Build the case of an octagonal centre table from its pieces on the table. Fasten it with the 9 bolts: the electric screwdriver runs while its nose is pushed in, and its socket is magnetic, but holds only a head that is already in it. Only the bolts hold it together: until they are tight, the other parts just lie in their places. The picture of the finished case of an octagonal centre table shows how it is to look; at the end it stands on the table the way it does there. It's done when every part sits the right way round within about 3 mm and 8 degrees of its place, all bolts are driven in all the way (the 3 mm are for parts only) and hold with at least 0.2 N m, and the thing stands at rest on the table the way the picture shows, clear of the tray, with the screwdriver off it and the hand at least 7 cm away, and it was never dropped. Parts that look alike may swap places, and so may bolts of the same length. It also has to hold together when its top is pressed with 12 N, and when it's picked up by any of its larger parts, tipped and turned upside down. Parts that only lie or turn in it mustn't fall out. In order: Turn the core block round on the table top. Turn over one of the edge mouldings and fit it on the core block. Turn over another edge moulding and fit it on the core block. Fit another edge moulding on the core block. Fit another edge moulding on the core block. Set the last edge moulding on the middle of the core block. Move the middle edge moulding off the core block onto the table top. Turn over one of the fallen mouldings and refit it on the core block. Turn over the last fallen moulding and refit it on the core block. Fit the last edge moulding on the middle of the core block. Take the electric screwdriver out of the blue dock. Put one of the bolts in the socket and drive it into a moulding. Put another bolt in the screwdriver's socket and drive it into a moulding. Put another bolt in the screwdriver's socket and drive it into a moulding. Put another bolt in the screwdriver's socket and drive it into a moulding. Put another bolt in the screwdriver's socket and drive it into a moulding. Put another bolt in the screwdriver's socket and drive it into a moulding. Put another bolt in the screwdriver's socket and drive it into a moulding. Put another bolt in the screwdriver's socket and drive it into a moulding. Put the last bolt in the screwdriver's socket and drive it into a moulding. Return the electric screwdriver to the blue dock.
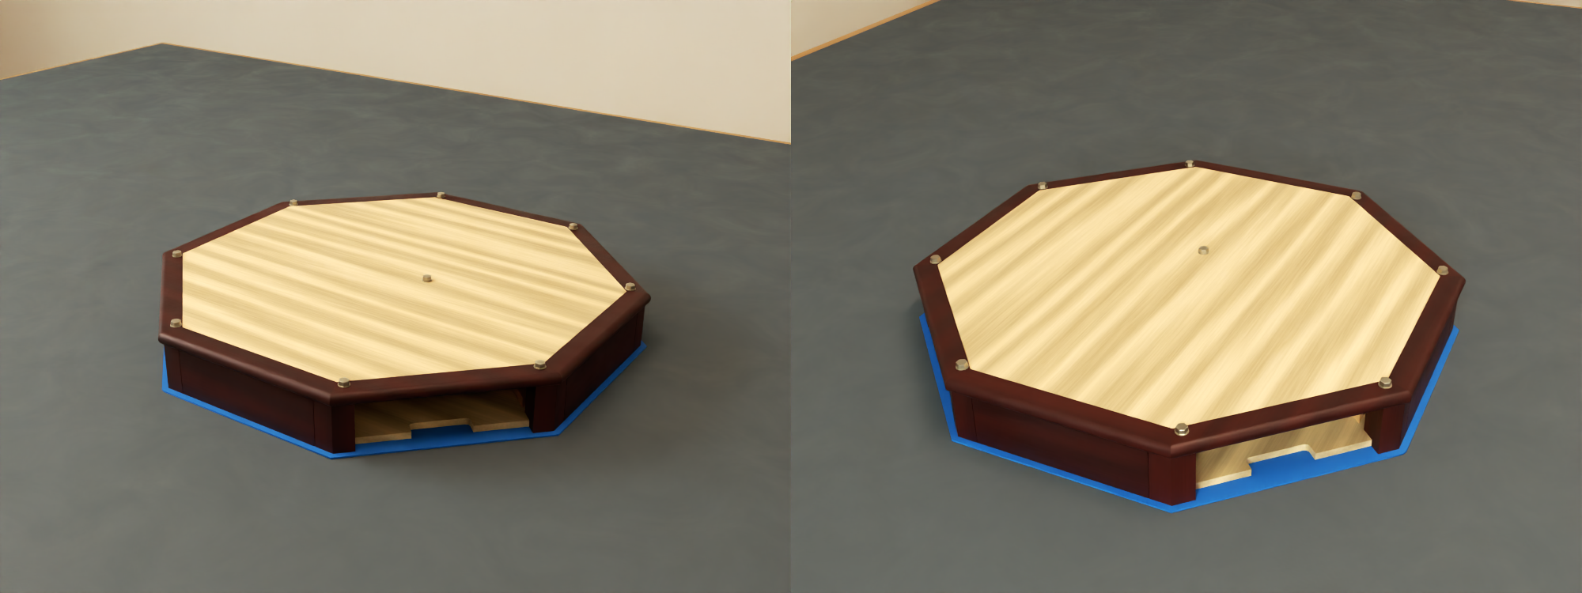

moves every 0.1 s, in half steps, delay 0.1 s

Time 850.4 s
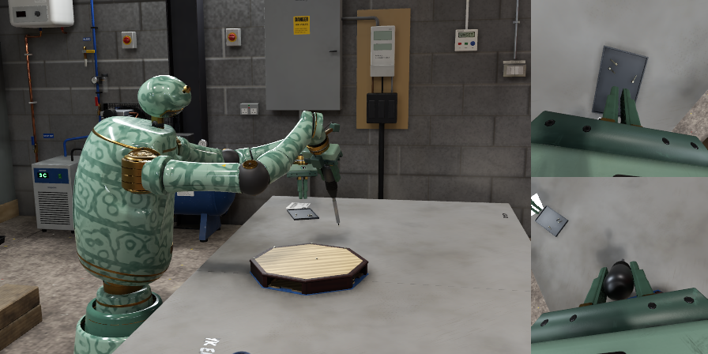C510 R550595731532585543581499442036e488575657 L531636844501597477400501501006e461599850

R527492403485516510500 L502500492511590483500
R527492403487516511500 L502498492510590485500
R527492403488514509500 L502498492509590487500
R527490403489514508500 L503500490511594488500
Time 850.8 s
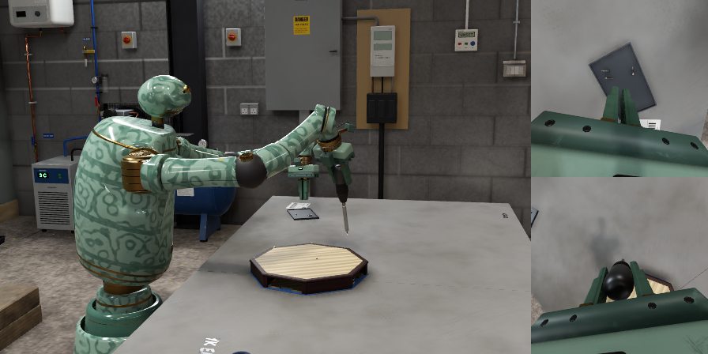C510 R556594711528591530574499433036e487571654 L532636842500599485424510565006e463601847

R526488405491514509500 L502500492511596488500
R526488405493514510500 L500498491509600491500e505506491
R525492409495514509500 L501502494510596494500e504498497
R523498415495514509500 L502506492510588494500
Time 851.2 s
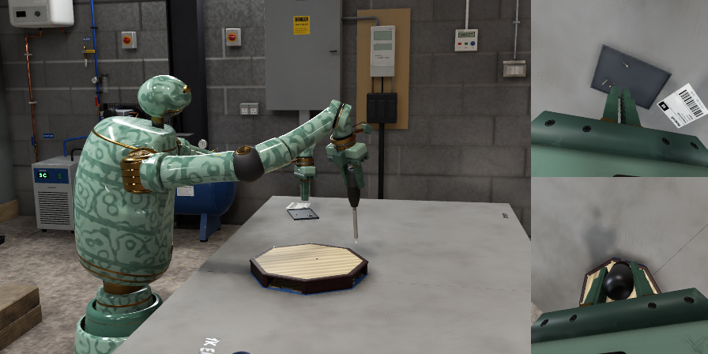C510 R563592688524595521566501425036e486566654 L533637840499600494497506600006e464603845

R519504428494510506500 L502512492509574496500
R513510450495506504500 L502520496505552498500
R508512468496504503500 L501522498503532499500
R502512488 L498520499
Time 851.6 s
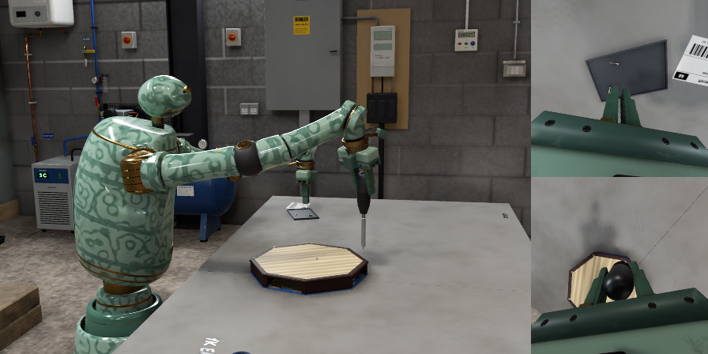C510 R567595676521596518562501421036e487564658 L534641839500600499538501592006e464606842

R497508496 L498514499
hold
R497498501
hold
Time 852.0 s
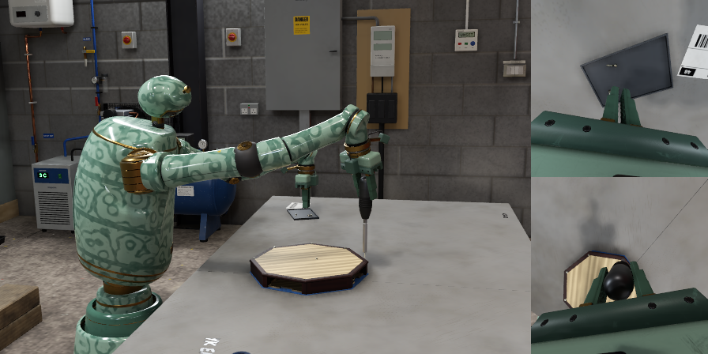C510 R567596675521596517561501421036e487565657 L534643839500600499539501592006e464607842

hold
hold
hold
hold
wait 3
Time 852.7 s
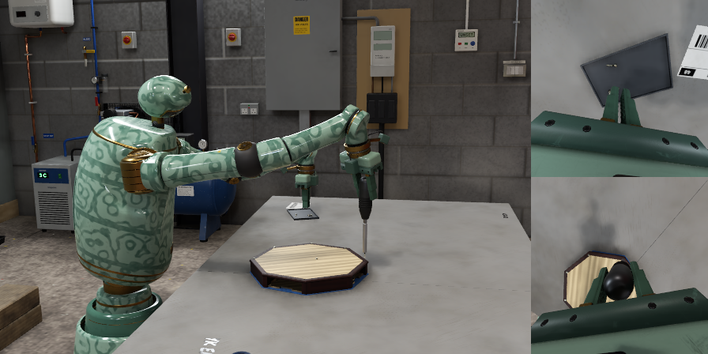C510 R567596675521596517562501421036e487565657 L534643839500600499539501592006e464607842

hold
hold
hold
hold
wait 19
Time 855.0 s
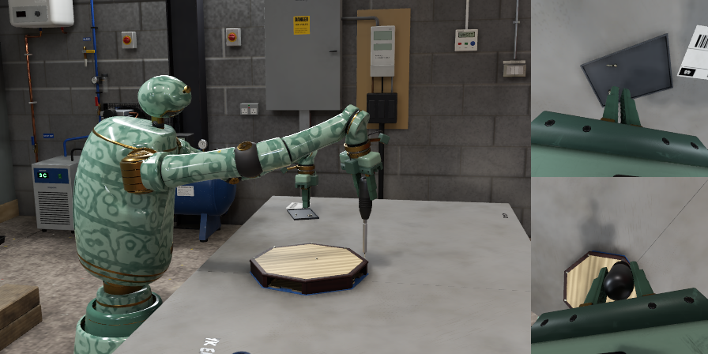C510 R567596675521596517562501421036e487565657 L534643839500600499539501592006e464607842

L497500501
R496500495 L497506501
R492506493 L497512501
R494508494 L496520498500498500500
R497504496500502500500 L498522499501496498500
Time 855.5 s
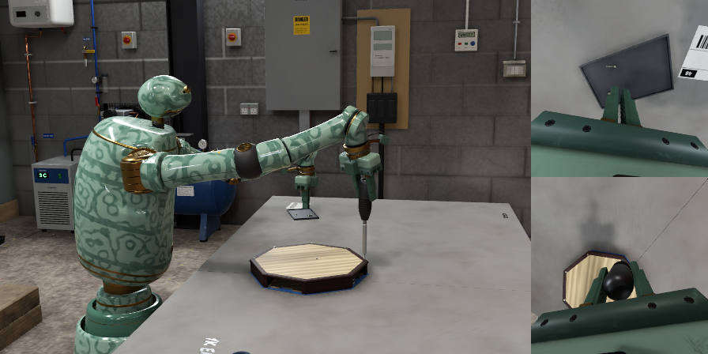C510 R566598675521596517561501421036e486567654 L534645839500600499539501592006e464609842

L497518501501496498500
L497514501
L498510499
L500510500
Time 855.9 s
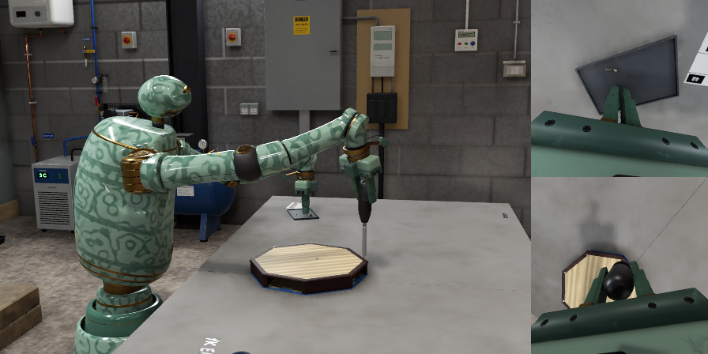C510 R566598674521596517561501421036e486567654 L533649839501600500537500593006e463611841

L500508500
L498504499
hold
L497500501
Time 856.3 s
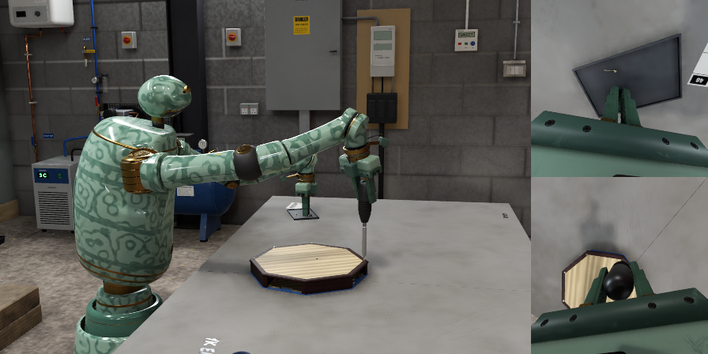C510 R566598674521596517561501421036e486567654 L534651839501600500537500593006e463611841

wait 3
R497498501
hold
R498500499
hold
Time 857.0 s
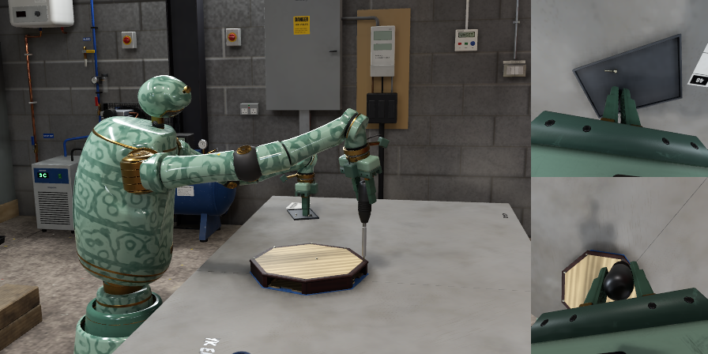C510 R566599674521596517561501421036e486567654 L534651839501600500537500593006e463611841

R496498498
R496500500
R497500501
R498500504
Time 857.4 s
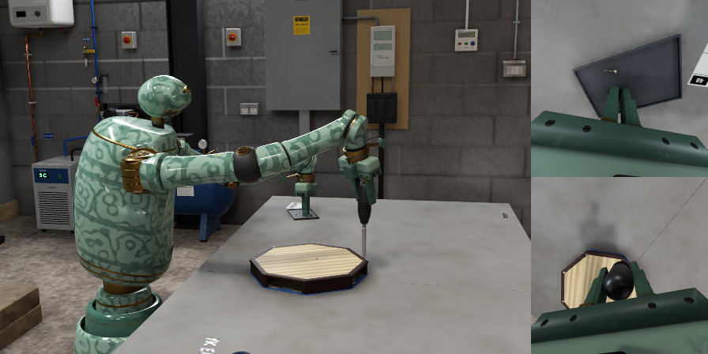C510 R566600674521596517561501421036e486568653 L534651839501600500537500593006e463611841

R497500505
R496502503
R497504501
R497504501
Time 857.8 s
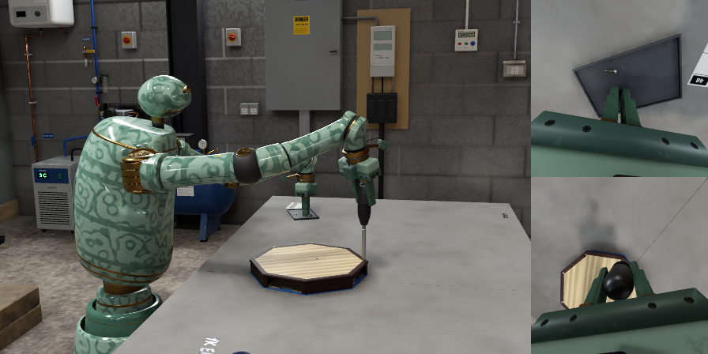C510 R566601675521596517561500421036e486569653 L534651839501600500537500593006e463611841

R497502501
R497502501
R498504499
R498496499500500500500
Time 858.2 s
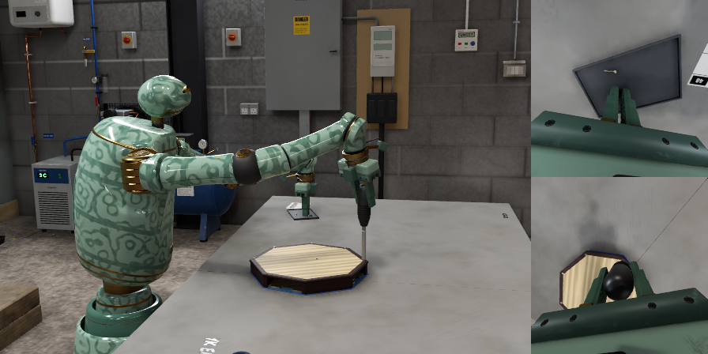C510 R566601675521596517561500421036e486570652 L534651839501600500537500593006e463611841

hold
R499498502
hold
hold
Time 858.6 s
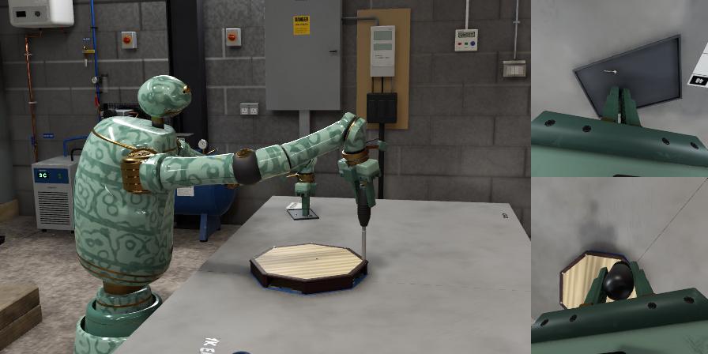C510 R566601675521596516561500421036e486569652 L534651839501600500537500593006e463611841

R498496499502500501500
hold
hold
hold
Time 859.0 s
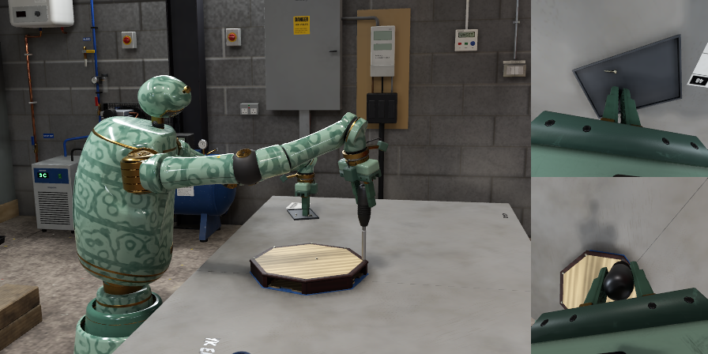C510 R566601675521596517561500421036e486569652 L534651839501600500537500593006e463611841

R497500501
R497504501
R498510499
R501510498
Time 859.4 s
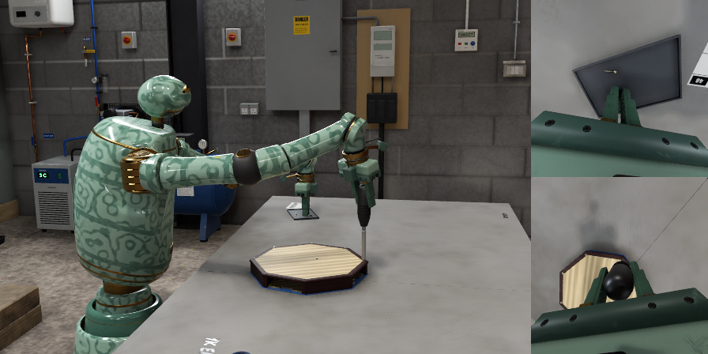C510 R566602675522596517561500421036e486570652 L533651839501600500537500593006e463611841

R501508498
R500508500
hold
R499510497
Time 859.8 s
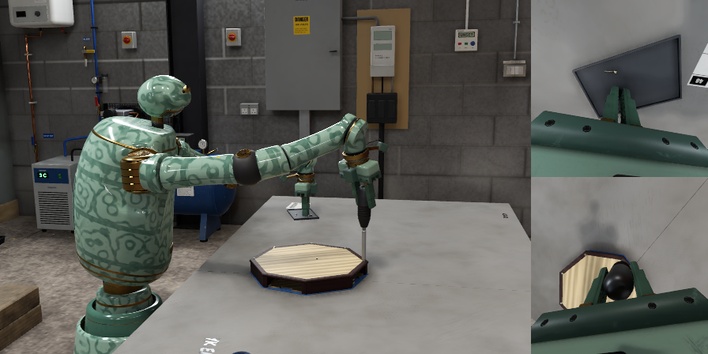C510 R566602675521596517561500421036e486570652 L533651839501600500537500593006e463611841

hold
hold
R500508500
hold
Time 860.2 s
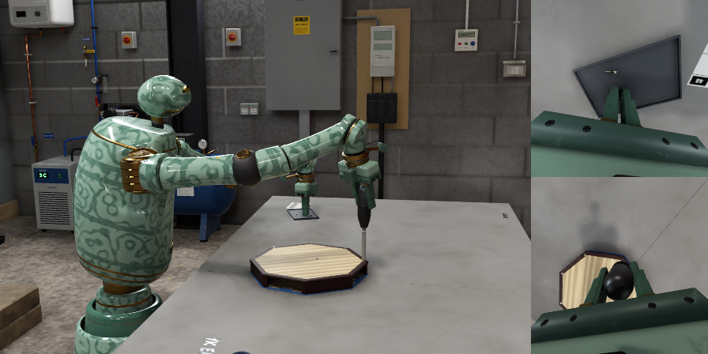C510 R566602675521596517561501421036e486570652 L533651839501600500537500593006e463611841

hold
Re503518506
R500510500
hold
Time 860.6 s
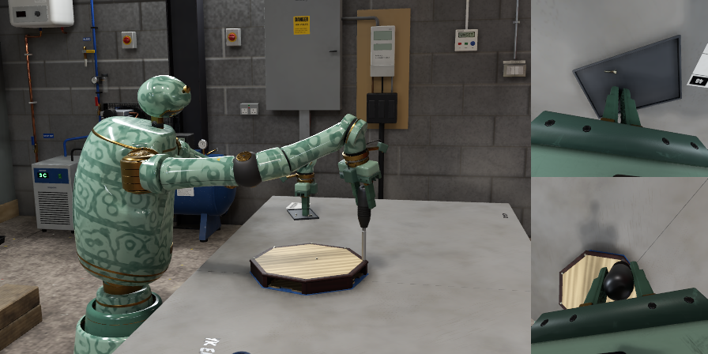C510 R566602675521596517561500421036e486572653 L533651839501600500537500593006e463611841

hold
R499510497
hold
R501512498
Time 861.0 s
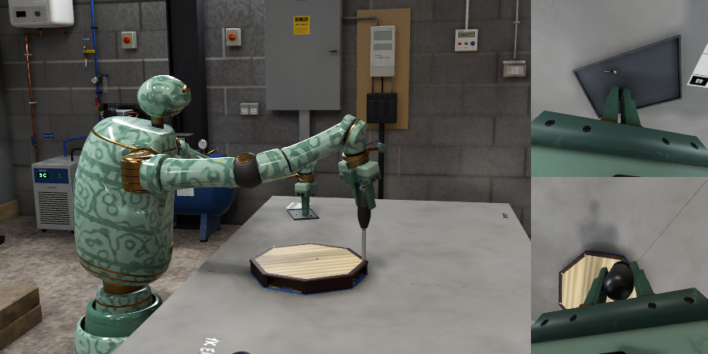C510 R566603675521596517561501421036e486572653 L533651839501600500537500593006e463611841

hold
hold
hold
hold
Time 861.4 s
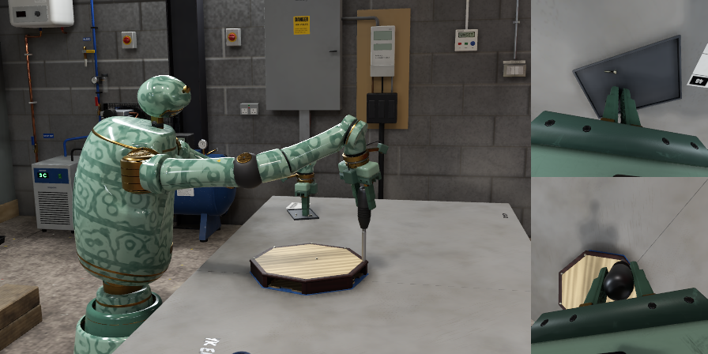C510 R566603675521596517561501421036e487572653 L533651839501600500537500593006e463611841

R498512499
hold
hold
R501510498
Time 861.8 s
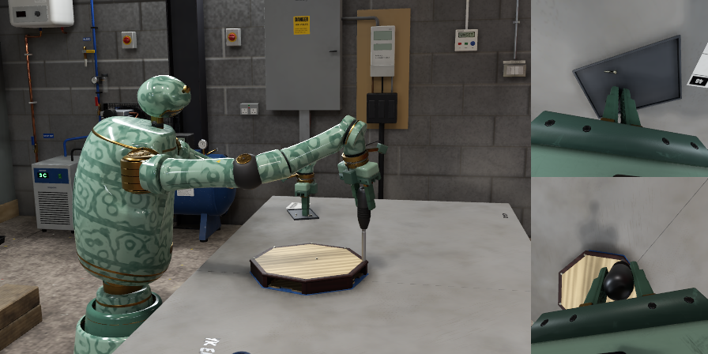C510 R566603675522596517561500421036e486573652 L533651839501600500537500593006e463611841

hold
hold
hold
Re502522508
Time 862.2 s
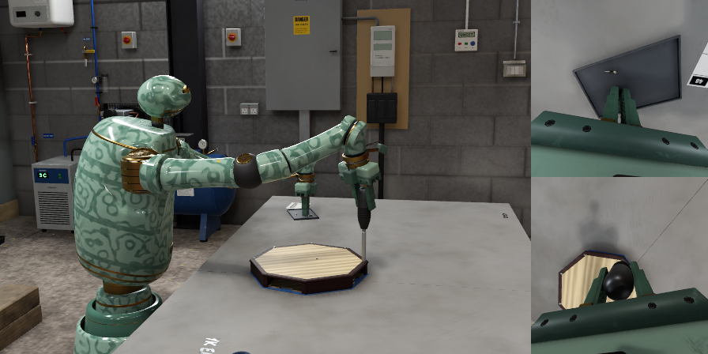C510 R566603675521596517561500421036e486572653 L533651839501600500537500593006e463611841

R501512498
R501512498
hold
hold
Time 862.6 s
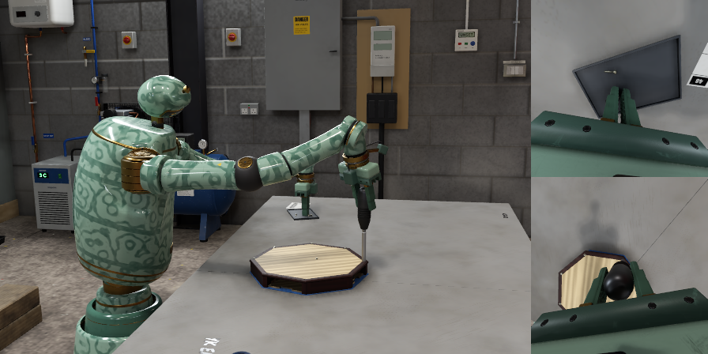C510 R566603675521596517561501421036e487575654 L533651839501600500537500593006e463611841

hold
R500512500
hold
L500498500500500500494
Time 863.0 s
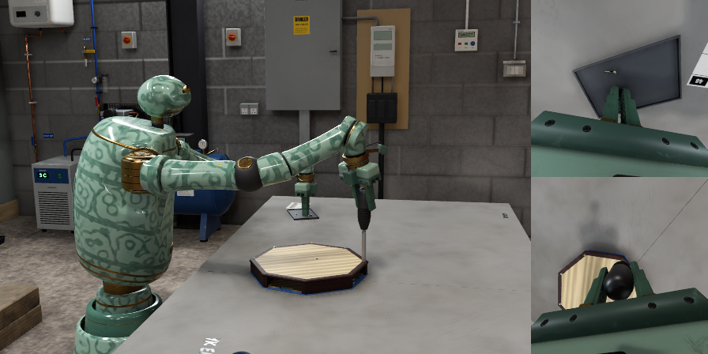C510 R566604675521596517561500421036e487575654 L533651839501600500537500593004e463611841

hold
hold
hold
R499512497 L500498500
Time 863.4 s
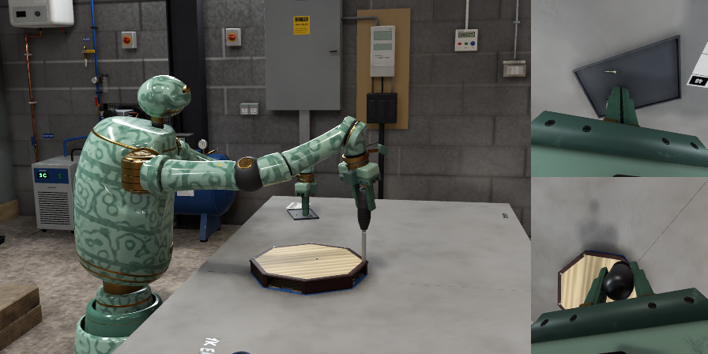C510 R566604675521596517562500421036e487575654 L533650839501600500537500593001e463611841

L501494498
L499490502
R501512498 L495488504
L492492507
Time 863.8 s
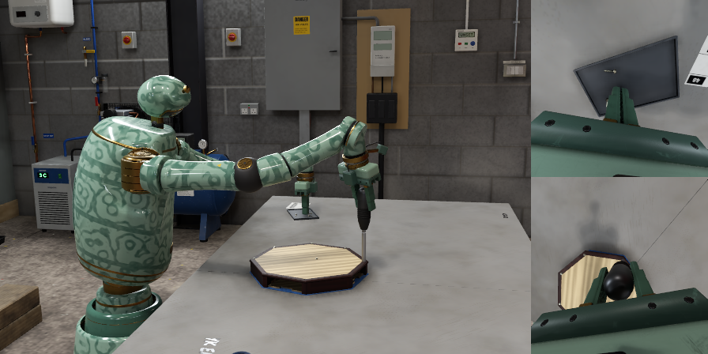C510 R566604675521596517561501421036e487575654 L533648840501600500537500593001e462611842

L492500507
L495508504
L499512502
L500508500
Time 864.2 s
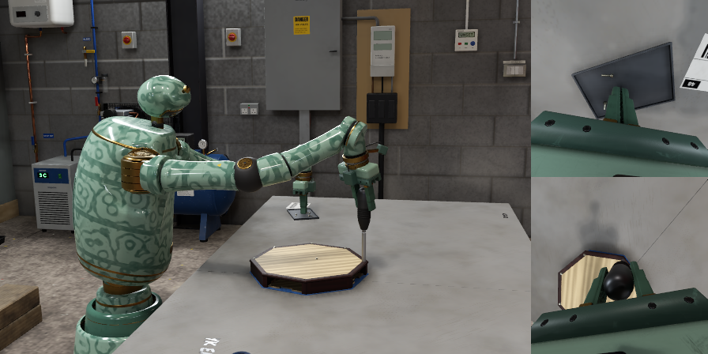C510 R566604675521596517561501421036e487575654 L532650841501600500537500593001e461611843

L501504498
L501502498500500500514
L500500500500500500511
hold
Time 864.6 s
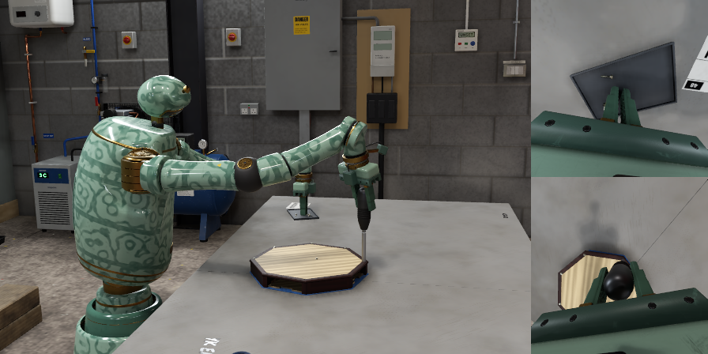C510 R566604675521596517561501421036e487575654 L532650841501600500537500593012e461612843

hold
L501498498
L501496498
L505496496
L509498496
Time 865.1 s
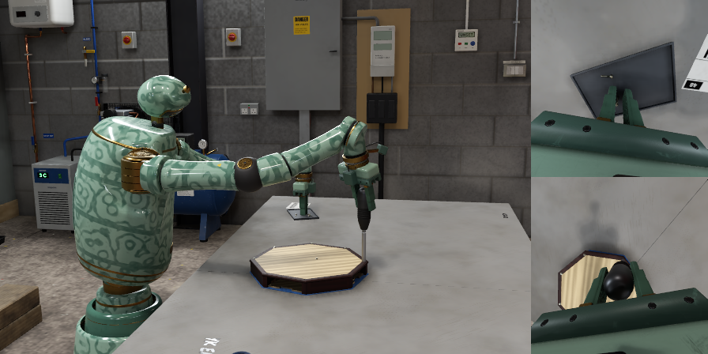C510 R566604675521596517561501421036e487575654 L532650841501600500537500593012e461611842

L509500496
L505502498
L503504499
hold
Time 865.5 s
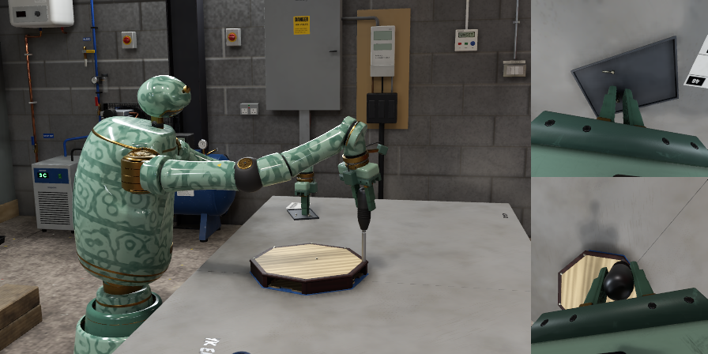C510 R566604675521596517561501421036e487575654 L533650840501600500537500593012e463611841

hold
L500500500500500500487
hold
hold
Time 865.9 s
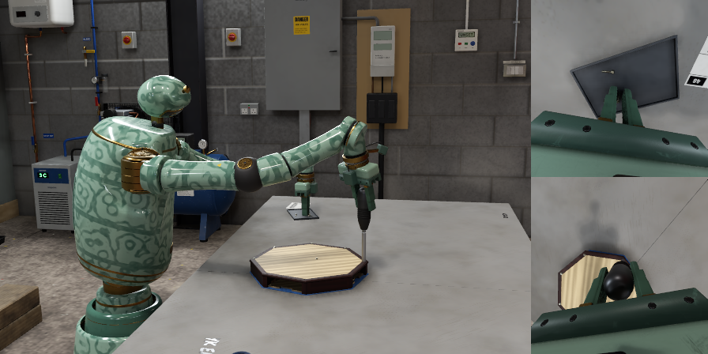C510 R566604675521596517561501421036e487575654 L533651840501600500537500593001e463611841

hold
hold
L499498497
L501494498
L501484498
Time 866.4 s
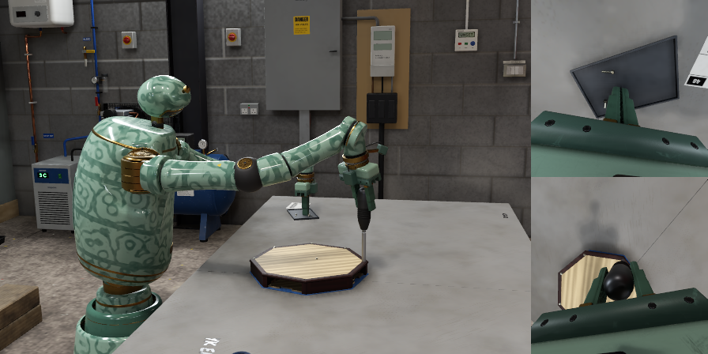C510 R566604675521596517561500421036e487575654 L533650840501600500537500593001e463611841

L501472498
L500462500
L500458500
L500466500
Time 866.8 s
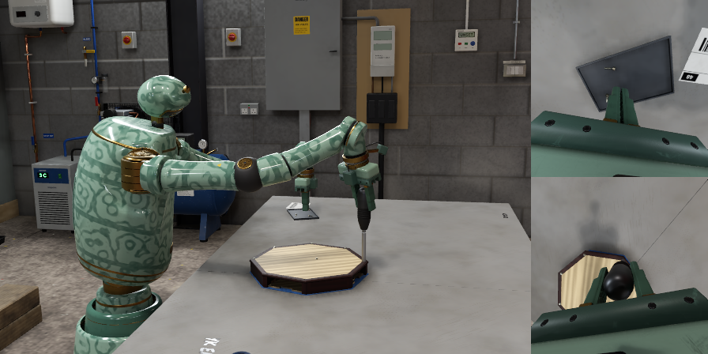C510 R566604675521596517561500421036e487575654 L533644840501600500537500593001e464607843

L501478498
L501490498
hold
hold
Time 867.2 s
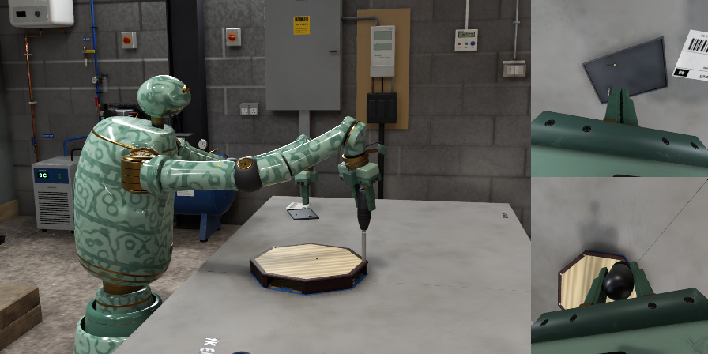C510 R566604675521596517561501421036e487575654 L533640840501600500537500593001e464606843

hold
hold
L500500500
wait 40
R501510498
R501506498
R501496498
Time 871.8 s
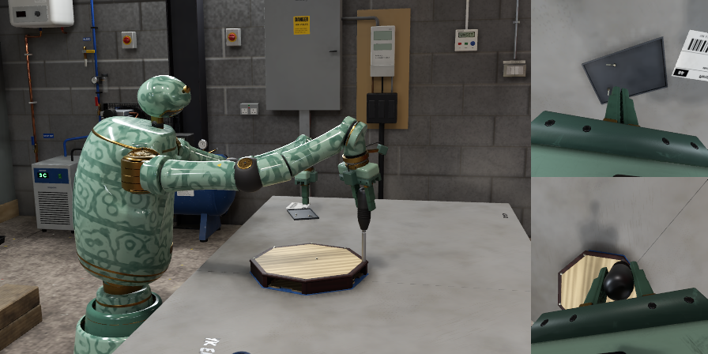C510 R566603675521596517561501421036e487575654 L533640840501600500537500593001e464606843

R500484500
R497470505
R495450513501498498500
R488452530503498495500 L496498503500492500500
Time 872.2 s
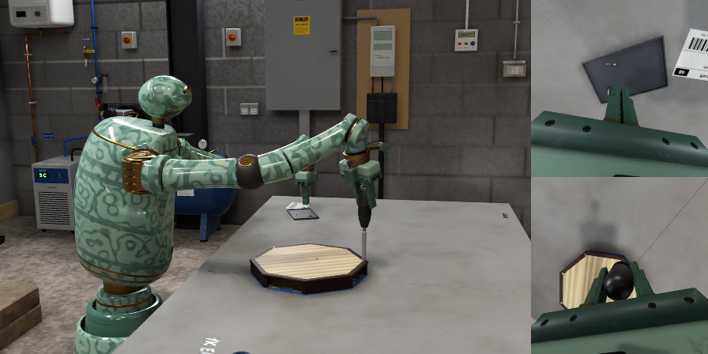C510 R566599675521596517561501421036e487571656 L534640840501600500537500593001e464606843

R484468550504496493500 L498500504497480501500
R480488566507494492500 L498502504494460503500
R475502580507494490500 L497502505493442505500
R473510588510492490500 L496502507493428508500
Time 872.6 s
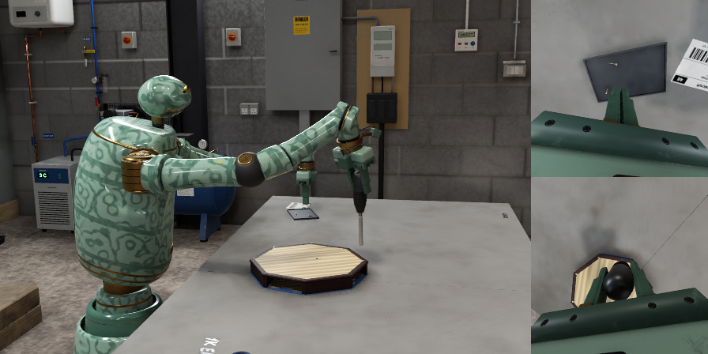C510 R563594687526594521564500423036e487575653 L534640840499600497515503599001e464604844

R473514592510492490500 L497504510493416510500
R474514590510492490500 L497504510493410510500
R470516593510490490500 L495502509492408511500
R470514593513490489500 L495502509492408514500
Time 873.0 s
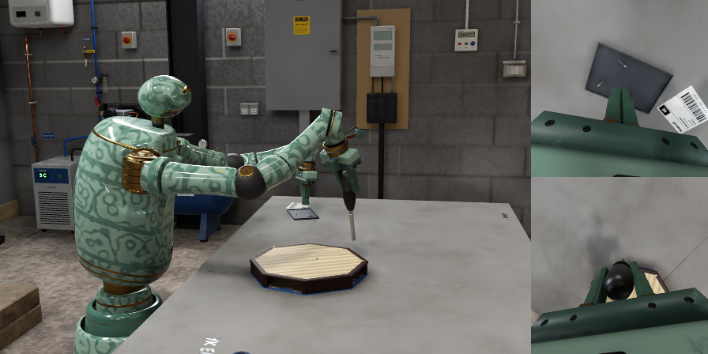C510 R557598707532590529568499427036e487583655 L533641842496599489452508588001e465601845

R473512592513490489500 L497502510493410517500
R473512592513488489500 L497502510495410518500
R472512594513488489500 L495504509494408519500
R471512591513490489500 L495504509494408519500
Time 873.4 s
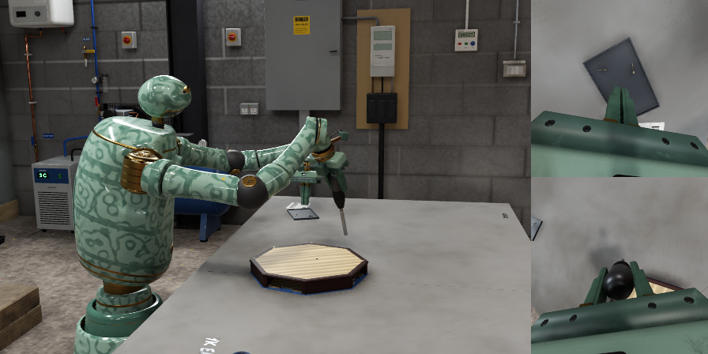C510 R551601728537584540574500432036e487590660 L533642844494598480407501536001e465598846

R469514590515488490500 L497504510495406522500
R469514590515488490500 L497502510494406524500
R472514589515488490500 L498502508495408527500
R471512591516486491500 L498504508495408527500
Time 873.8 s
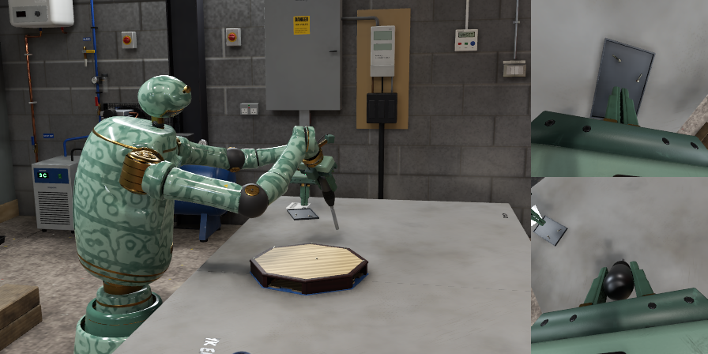C510 R545605748539576552579501439036e487597668 L532643846494595470407484466001e465595847

R469512590516486491500 L498504508494408528500
R469512590516486491500 L497502510493408530500
R471512591518486492500 L497500510493410530500
R471512591520486493500 L497502510494410531500
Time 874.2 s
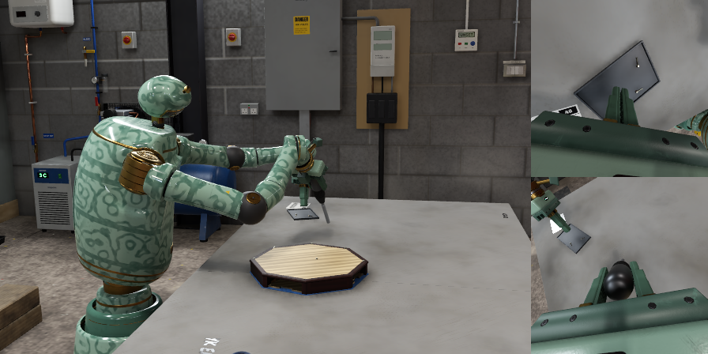C510 R538608771537565566586503449036e485604678 L532644849497592461465463414001e464594848

R467512589519486490500 L498502508493414530500
R467512591519486490500 L498502508490414531500
R467510594520486493500 L498502508490416531500
R467512594521486495500 L500504509489416533500
